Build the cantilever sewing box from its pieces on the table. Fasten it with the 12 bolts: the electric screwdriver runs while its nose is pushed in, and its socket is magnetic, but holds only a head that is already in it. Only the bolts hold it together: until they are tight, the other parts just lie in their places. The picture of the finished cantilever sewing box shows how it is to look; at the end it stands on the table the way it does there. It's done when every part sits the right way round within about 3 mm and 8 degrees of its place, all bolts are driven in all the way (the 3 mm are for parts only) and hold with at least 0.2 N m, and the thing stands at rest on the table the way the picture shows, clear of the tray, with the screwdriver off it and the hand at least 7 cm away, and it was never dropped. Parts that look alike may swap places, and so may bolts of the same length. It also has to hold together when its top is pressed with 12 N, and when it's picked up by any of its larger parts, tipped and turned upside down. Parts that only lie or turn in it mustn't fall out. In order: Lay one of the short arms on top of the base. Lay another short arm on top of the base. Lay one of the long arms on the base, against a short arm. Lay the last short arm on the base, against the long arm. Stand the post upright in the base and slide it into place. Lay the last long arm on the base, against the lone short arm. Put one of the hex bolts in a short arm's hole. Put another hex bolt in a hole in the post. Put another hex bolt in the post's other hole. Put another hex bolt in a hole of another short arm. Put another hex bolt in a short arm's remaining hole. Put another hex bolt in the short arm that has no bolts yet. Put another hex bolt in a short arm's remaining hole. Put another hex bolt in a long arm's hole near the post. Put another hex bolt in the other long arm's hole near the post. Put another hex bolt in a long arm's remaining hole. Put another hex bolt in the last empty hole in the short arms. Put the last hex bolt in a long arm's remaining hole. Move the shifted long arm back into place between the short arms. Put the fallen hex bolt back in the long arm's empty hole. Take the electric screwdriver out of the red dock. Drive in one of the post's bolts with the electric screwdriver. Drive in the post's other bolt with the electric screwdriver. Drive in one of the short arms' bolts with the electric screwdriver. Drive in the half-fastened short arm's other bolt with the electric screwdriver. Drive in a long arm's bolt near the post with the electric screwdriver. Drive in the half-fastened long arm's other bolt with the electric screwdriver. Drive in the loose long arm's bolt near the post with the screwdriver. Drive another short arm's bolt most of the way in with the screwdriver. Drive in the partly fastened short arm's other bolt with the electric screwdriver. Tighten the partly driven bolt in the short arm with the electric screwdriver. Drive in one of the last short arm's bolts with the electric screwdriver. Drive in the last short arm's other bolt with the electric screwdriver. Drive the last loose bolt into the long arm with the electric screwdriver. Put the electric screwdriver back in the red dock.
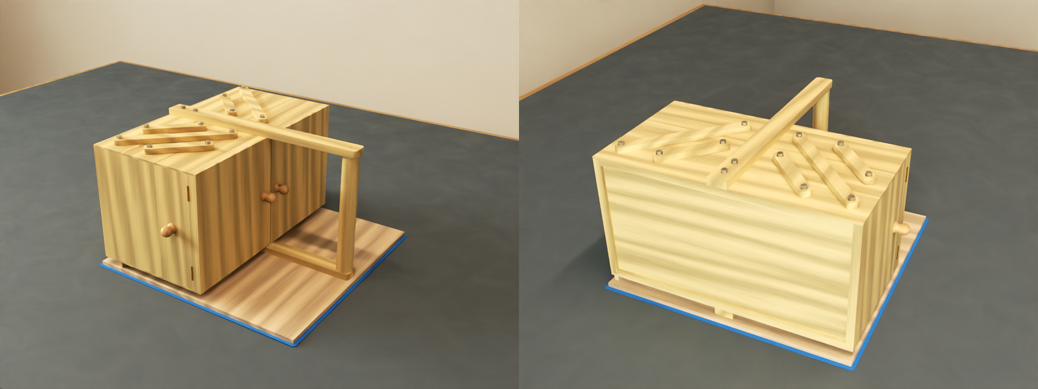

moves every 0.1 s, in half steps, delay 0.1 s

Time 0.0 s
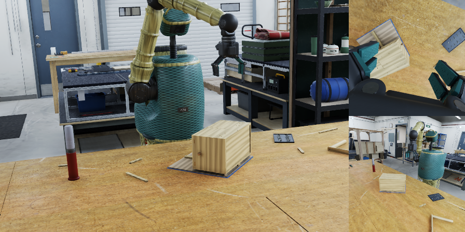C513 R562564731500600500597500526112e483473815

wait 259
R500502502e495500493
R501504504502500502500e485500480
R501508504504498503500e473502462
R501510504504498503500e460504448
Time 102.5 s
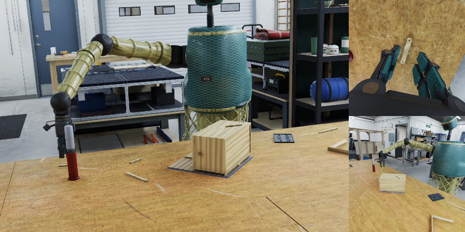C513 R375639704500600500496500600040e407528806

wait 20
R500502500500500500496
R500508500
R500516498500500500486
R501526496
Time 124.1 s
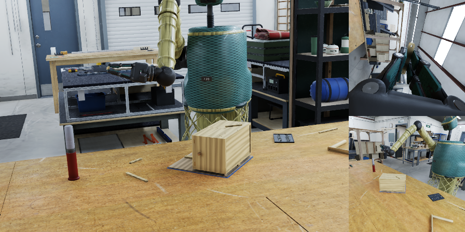C513 R435547690404479480517404520012e498476789

R572500461500492500500e529512492 B500500541
R599498453500488500500 B500500555
R600498459500486500500e543514494 B500500564
R583500471500488500500 B500500568
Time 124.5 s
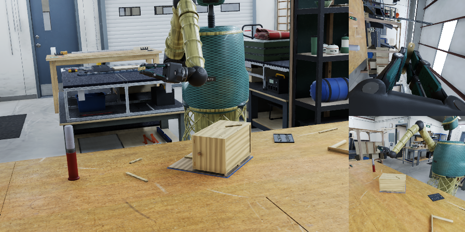C513 R479547669411478461513404523012e516478782

R552500485 B500500567
R519500496 B500500561
R483498504500500500500e488494498 B500500550
R446498509500504500500 B500500536
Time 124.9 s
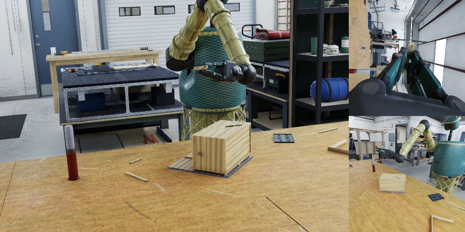C513 R532547657421478442508404526012e544480776

R410500512500510500500e460486495 B500500519
R391500514500512500500
R393500512500512500500e452486494
R426498512500510500500
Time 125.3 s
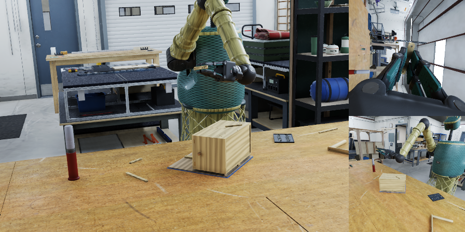C513 R525547658421478443508404525012e545478774

R463498507
R488498502
R496498501500502500500
R496500501
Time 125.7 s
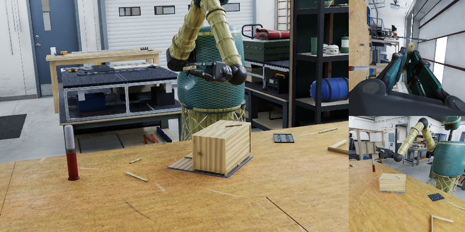C513 R517547659419478446509404525012e540476774

hold
R502500500
R504498501
R500500500
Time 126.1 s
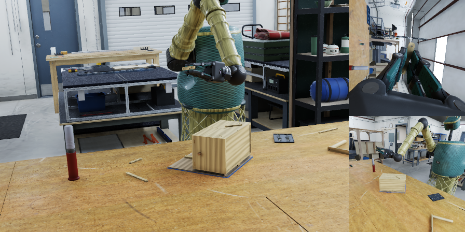C513 R517547659418478447509404525012e540476774

hold
hold
hold
R500498502
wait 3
